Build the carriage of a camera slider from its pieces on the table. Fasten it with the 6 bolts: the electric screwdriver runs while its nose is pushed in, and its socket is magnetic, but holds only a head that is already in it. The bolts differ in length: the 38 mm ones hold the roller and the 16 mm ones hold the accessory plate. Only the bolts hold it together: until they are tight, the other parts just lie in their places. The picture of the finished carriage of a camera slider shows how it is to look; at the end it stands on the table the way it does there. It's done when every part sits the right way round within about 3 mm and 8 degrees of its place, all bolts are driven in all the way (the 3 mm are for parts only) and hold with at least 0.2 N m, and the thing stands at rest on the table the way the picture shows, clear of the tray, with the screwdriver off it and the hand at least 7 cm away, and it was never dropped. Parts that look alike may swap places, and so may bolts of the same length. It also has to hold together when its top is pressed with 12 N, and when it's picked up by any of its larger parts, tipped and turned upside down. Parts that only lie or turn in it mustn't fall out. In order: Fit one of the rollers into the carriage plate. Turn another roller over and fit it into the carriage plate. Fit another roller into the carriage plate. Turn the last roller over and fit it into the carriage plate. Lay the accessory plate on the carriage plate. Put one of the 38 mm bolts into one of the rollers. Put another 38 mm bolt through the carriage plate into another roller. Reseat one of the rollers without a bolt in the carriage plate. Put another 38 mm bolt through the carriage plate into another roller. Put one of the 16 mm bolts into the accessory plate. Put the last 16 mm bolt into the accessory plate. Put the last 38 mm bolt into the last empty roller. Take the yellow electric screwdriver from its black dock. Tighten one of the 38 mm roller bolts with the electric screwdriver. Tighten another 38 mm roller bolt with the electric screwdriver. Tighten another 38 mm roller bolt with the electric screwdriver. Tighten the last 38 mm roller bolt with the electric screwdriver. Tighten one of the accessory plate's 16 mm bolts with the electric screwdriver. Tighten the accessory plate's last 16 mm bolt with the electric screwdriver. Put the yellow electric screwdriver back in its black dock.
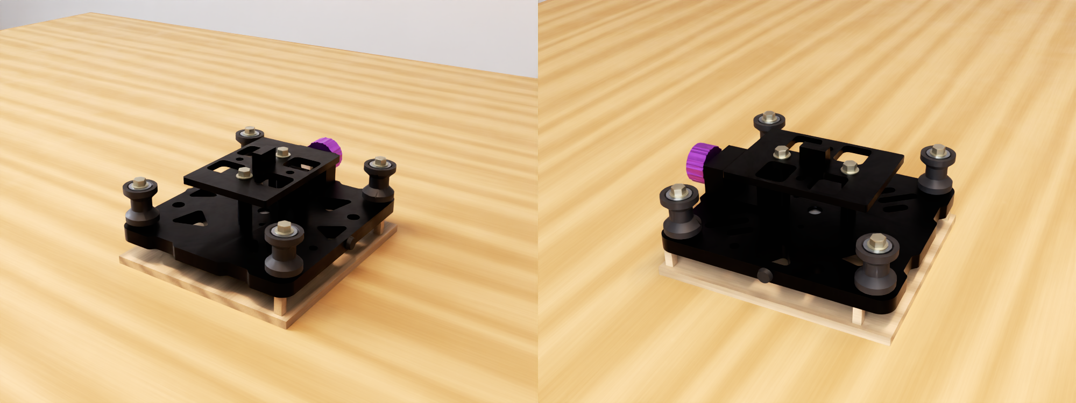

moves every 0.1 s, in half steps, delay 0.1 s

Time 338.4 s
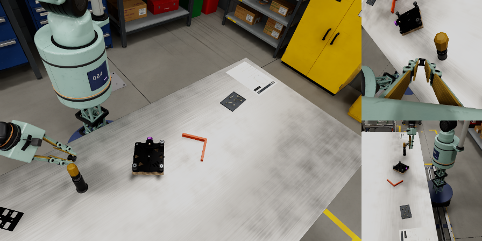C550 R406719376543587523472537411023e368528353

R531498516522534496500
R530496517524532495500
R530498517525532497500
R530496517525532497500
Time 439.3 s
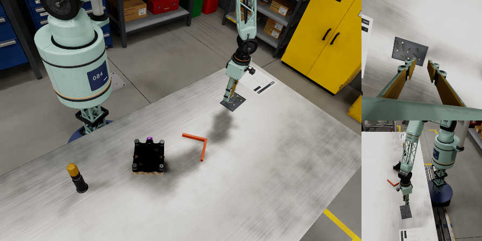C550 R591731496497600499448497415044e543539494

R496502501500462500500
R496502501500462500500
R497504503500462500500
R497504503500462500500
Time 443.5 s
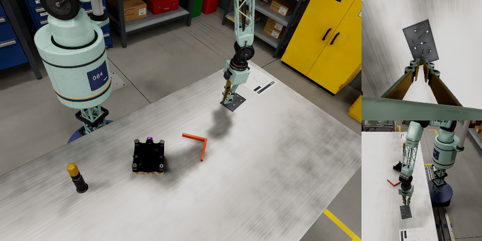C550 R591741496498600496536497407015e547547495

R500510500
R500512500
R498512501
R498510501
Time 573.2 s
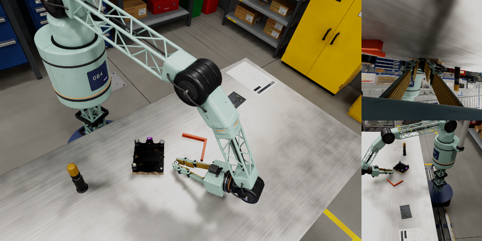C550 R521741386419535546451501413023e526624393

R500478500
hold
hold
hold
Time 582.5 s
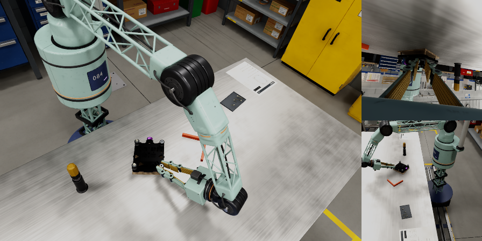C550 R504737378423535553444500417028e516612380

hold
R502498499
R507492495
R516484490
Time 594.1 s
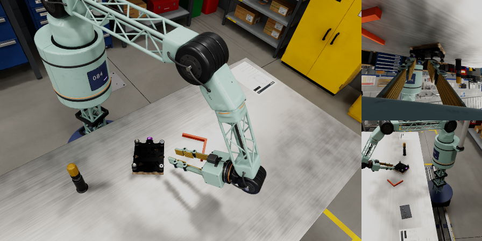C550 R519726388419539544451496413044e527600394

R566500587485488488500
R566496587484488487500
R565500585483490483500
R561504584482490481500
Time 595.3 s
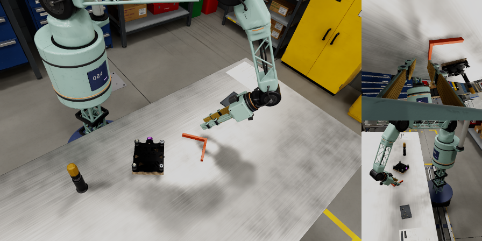C550 R557728442434575506467478408044e548566452

R561502586492500471500
R562498588493500470500
R562496588495500470500
R560500589496500472500
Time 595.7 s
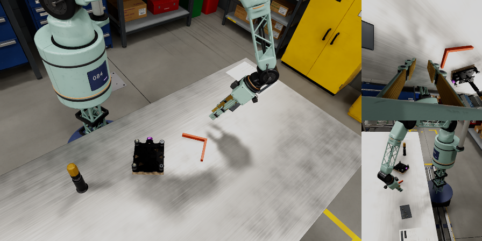C550 R569729460448586499465477409044e549556469

R562502588499500473500
R564504587499502473500
R562502588500502472500
R562502588502500471500
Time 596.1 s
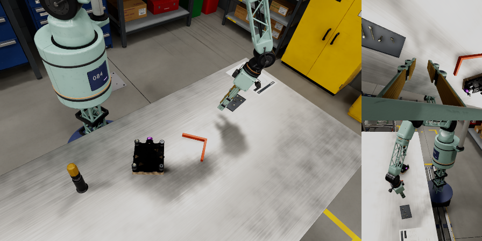C550 R582729478465593495462481410044e548550484

R564502587503500473500
R567504588504500475500
R564504587504500477500
R561504584504498477500
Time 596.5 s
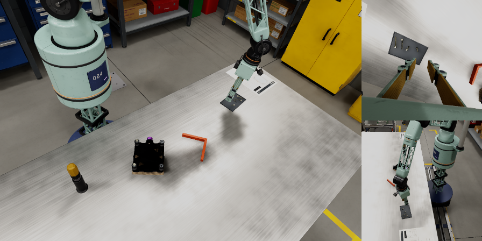C550 R596730496481598495459488410044e547547497

R559510580505498479500
R555522576506498483500
R538532552
R516534522504500492500
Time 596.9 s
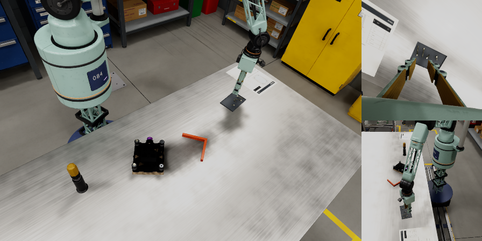C550 R608732513494600497459494409044e547549508

R503522501
hold
R499502498
hold
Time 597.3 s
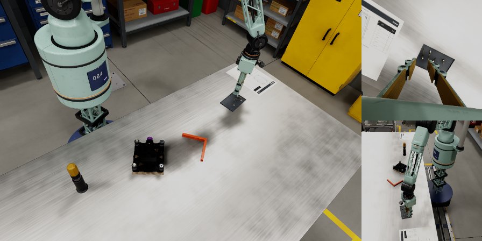C550 R610737516497600498459497409044e548553509

hold
hold
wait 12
R500502500500498500471
R502504499
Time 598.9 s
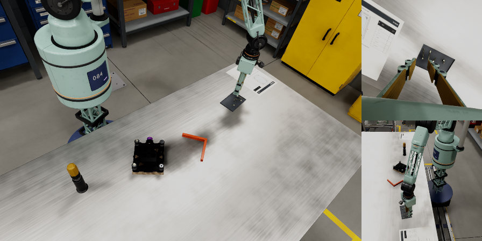C550 R610737516497600498459497409044e548553509

R501508497
R499510498
R499510498
R500508500
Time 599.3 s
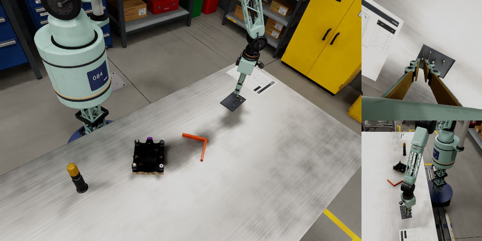C550 R610738516497600498460497409015e548554509

R500508500
R498508501
R497510499
R499510498
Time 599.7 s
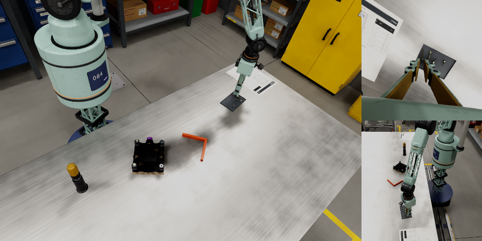C550 R610740516497600498460497409015e549555509

R500510500
R500510500501500502500
R498510501
R499512498
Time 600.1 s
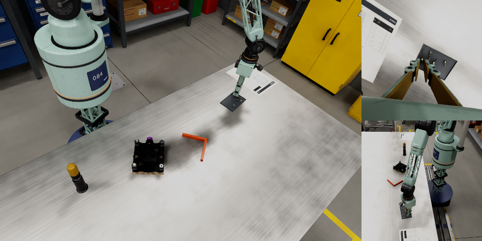C550 R610742516497600498460497409015e550557509

R499512498
R499510498
R500508500
R500506500
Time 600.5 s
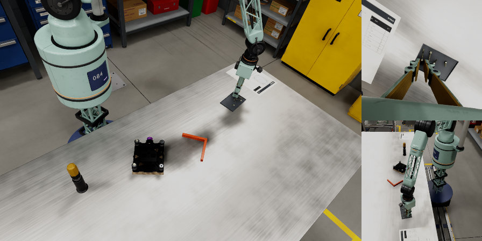C550 R610745515496600499460497409015e550559508

R500506500
R500506500
R500504500
R500500500
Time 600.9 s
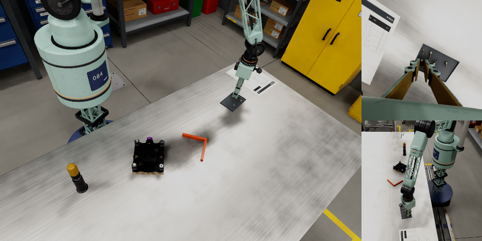C550 R609746516496600499460497409015e551560508

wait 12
R502502499
R502502499500500500493
R502502499500500500493
R500502500500500500493
hold
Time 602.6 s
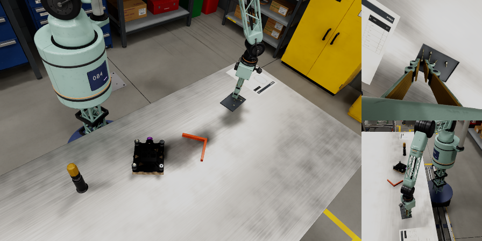C550 R610746515496600499460497409011e551560508

R500502500500500500495
R500502500500500500495
R500496500500500500495
R500484500
R502468499
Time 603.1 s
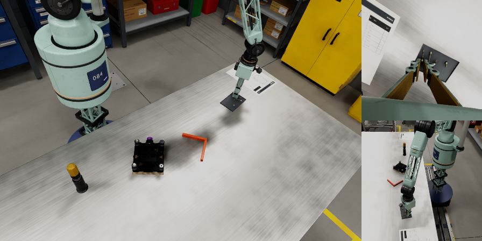C550 R610746515497600498460497409011e550560508

R499456498
R499462498
R500478500
hold
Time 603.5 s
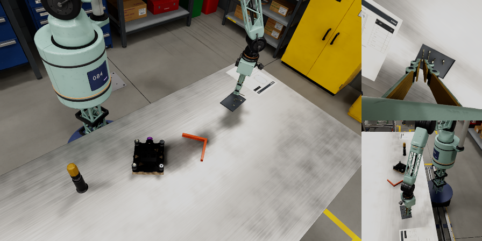C550 R610738515497600499460498409011e548554508

hold
hold
hold
hold
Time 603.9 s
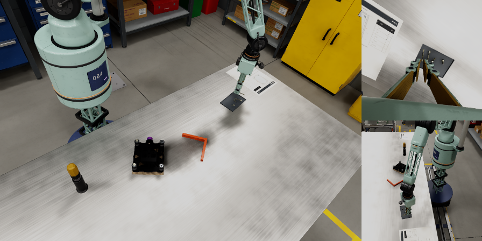C550 R610738515496600498460497409011e548553508

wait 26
R499490498
R497478497
R479470478500500504500
R453474453499500513500
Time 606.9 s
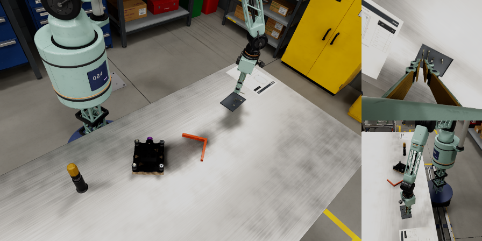C550 R609735515497600498460497409011e548552508

R437480434499502520500
R433486427499502526500
R429488424498502529500
R427488422498500530500
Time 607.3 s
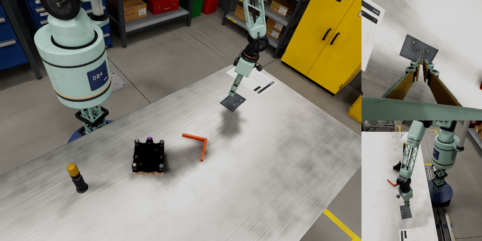C550 R596731501484599498460492409011e546546500

R424484426501500532500
R422484426502500533500
R424486426502500535500
R424490426503502537500
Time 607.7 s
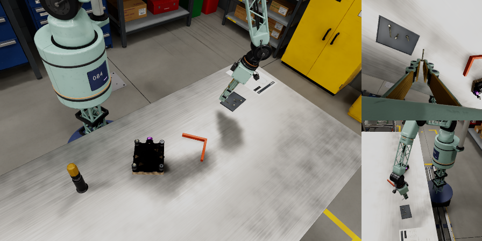C550 R580727486465594499462485409011e546546488

R424492428506502538500
R423492428507502538500
R424490426510502539500
R422488422512502538500
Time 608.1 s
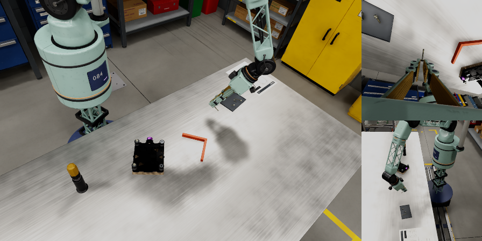C550 R565725471445583505464481409011e548552475

R424490419514502539500
R421488418514504539500
R422490420516506539500
R425490423518508538500
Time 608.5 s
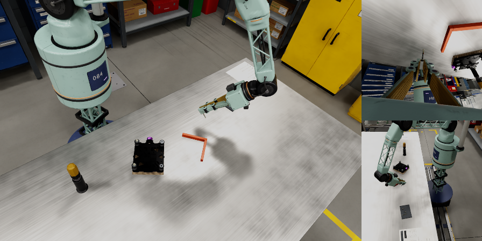C550 R549722455427566514466482408011e549563458

R426492427519508535500
R425492429519510535500
R423490428521510535500
R422488426522512532500
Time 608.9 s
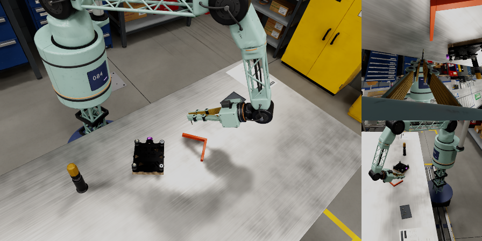C550 R534719440416545528462487408011e547577438

R422488426524514530500
R420490427524516530500
R423488424522516526500
R426486421522516524500
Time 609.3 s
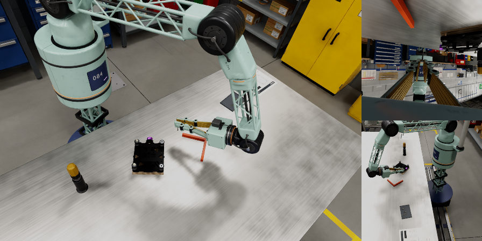C550 R518717425413524544454494412011e540591417

R429494424520516518500
R431508429516516515500
R449522453510510511500
R475530479
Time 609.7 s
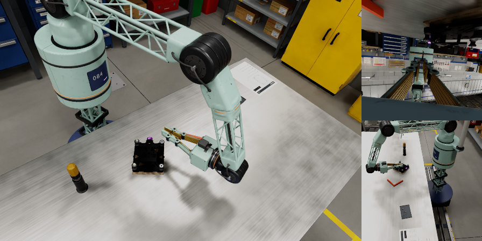C550 R504716410418508557443499418011e528603396

R497524497501496502500
R501512502
hold
hold
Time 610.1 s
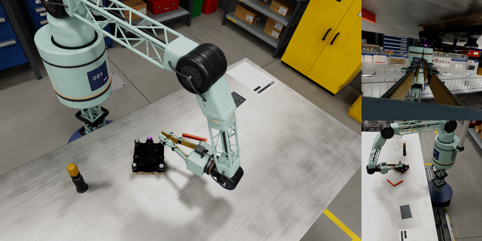C550 R502720408418506556444499417011e526610393

hold
hold
hold
hold
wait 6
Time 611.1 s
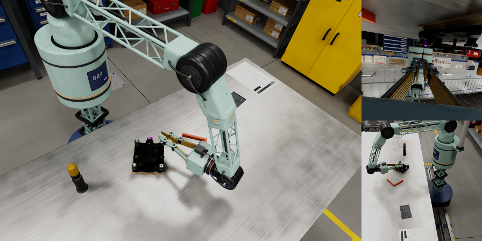C550 R502720408418506557443499418011e526610393

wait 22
R503502501
R504506505
R505508507
R502508506
R504508505
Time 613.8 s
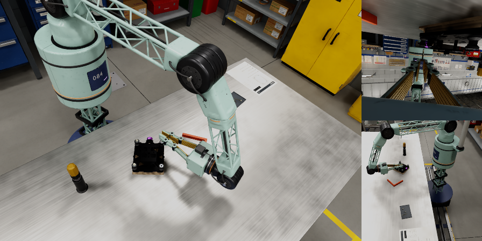C550 R503721409418506556443498418011e527611393

R504508505
R501508504
R499508503
hold
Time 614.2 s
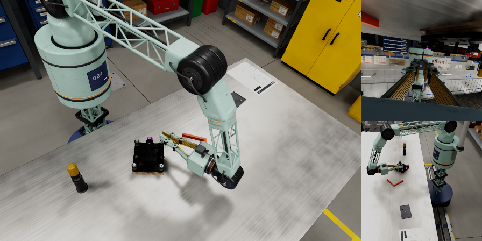C550 R504723410418506556443498418011e527612394

R499502498
hold
R500502500
hold
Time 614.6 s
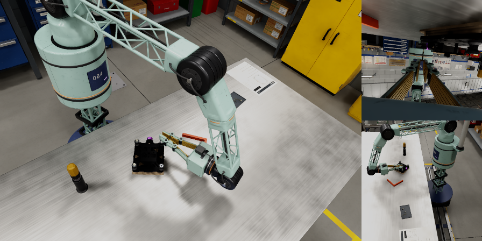C550 R503723410418506557443499418011e527613394

hold
R500502500
hold
hold
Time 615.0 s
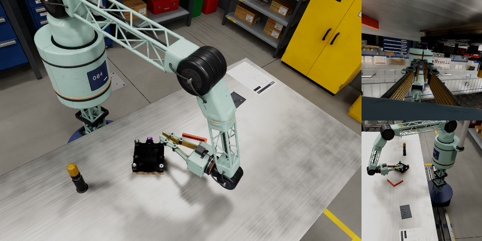C550 R504724410418506556443499418011e527613394

hold
R500502500
hold
R500502500
R500504500
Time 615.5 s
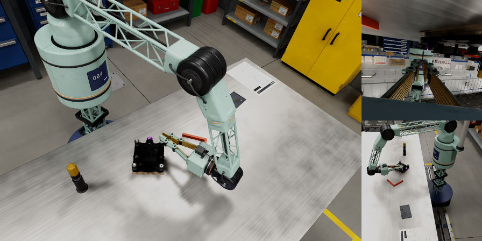C550 R504724410418506557443499418011e527614394

R499506498
R499508498
R500508500
R500508500
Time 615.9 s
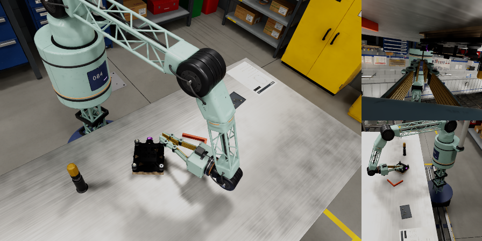C550 R503725410418506557443499418011e527615394

R500510500
R500512500
R500512500
R501512502
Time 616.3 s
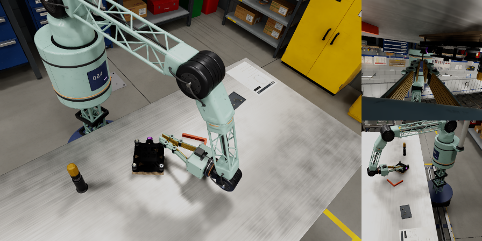C550 R503728410418506557443499418011e527617394

R501510502
R500508500
hold
R500502500
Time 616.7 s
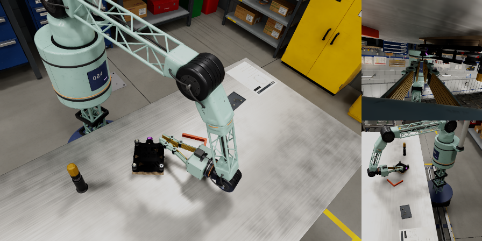C550 R504729410418506556443498418011e527619394

R500502500
R500502500
R500502500
hold
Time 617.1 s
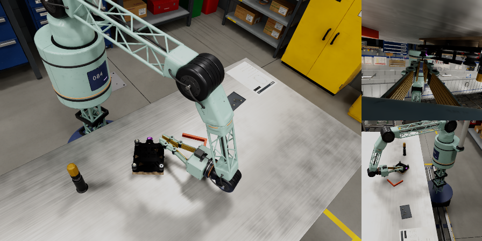C550 R504730410418506557443499418011e527620394

R501502502
R501504502
hold
hold
R500502500
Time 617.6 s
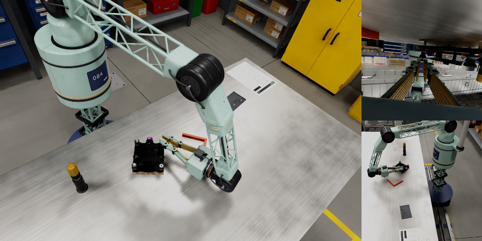C550 R504731410418506556443498418011e527620394

R500506500
hold
hold
hold
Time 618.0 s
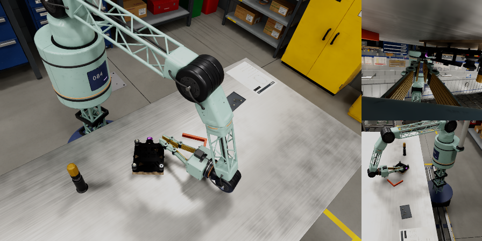C550 R504731410418506557443499418011e527621394

hold
hold
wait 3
R500500500500500500515
R500500500500500500508
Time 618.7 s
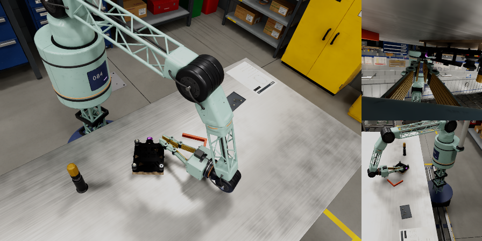C550 R504731410418506557443498418011e527621394

hold
hold
hold
hold
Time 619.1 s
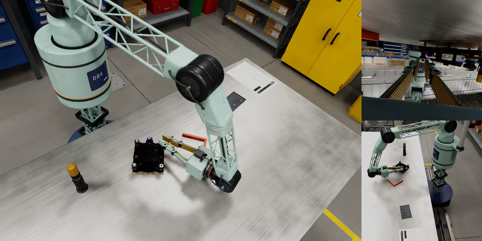C550 R504731410418506557443498418019e527621394

R503498497
R508492493
R515486488
R520480486
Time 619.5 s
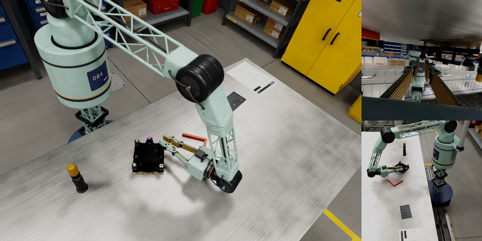C550 R505730409418506557443498418019e527621394

R519482487
R512490491
hold
hold
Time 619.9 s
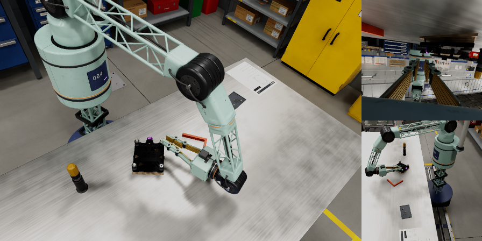C550 R508727407418507556443498418019e527619394

R498500501
hold
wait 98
R500498500
R501488502
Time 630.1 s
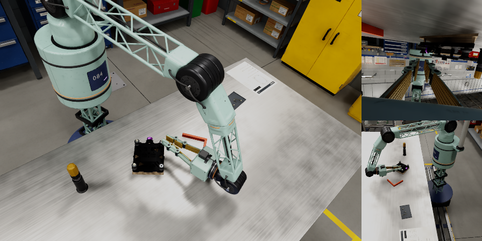C550 R508727407418506557443498418019e527620394

R503476503501498497525
R519474517505494490500
R540480534510488479500
R553488545514482474500
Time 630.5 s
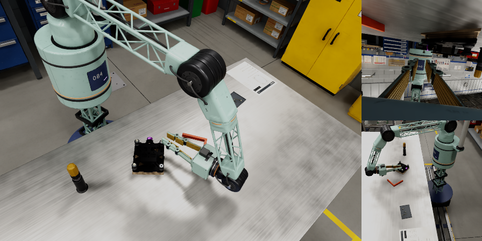C550 R509724408417508556444501417036e528615395

R551496545514480469500
R545502541516480469500
R542502540516482469500
R542504538517482470500
